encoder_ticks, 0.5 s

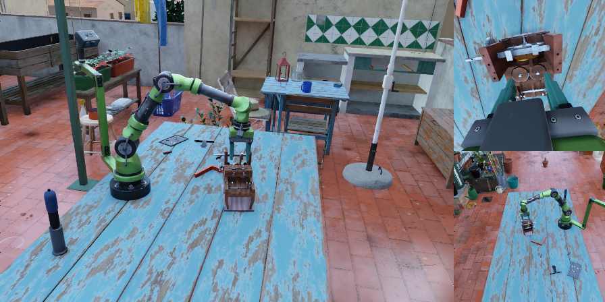R joints 32 27 -4 83 -22 85 -122, 376 -266 184, -1 2 -100, 87 -49 -2, 56. Camera -461 -1364 811, 53 75 -40, 83 -56 4
2415,2352,2000,2993,1793,3013,663,56

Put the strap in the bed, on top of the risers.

2339,2347,2051,2929,1753,3095,628,12
